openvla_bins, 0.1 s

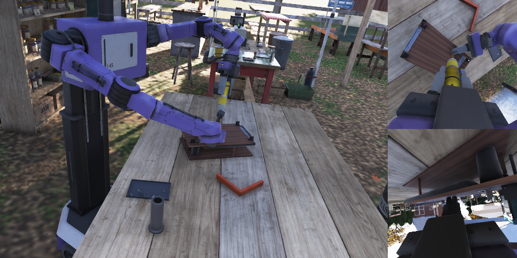R 93 37 1277, 16 12 98, -96 -19 18, 2. L 132 -160 1260, -17 98 14, -69 -2 -72, 34. Base. Camera 685, 10 -89 -45

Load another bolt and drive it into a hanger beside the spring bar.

128 128 128 128 128 128 0 127 130 128 128 128 128 1 128 128 128
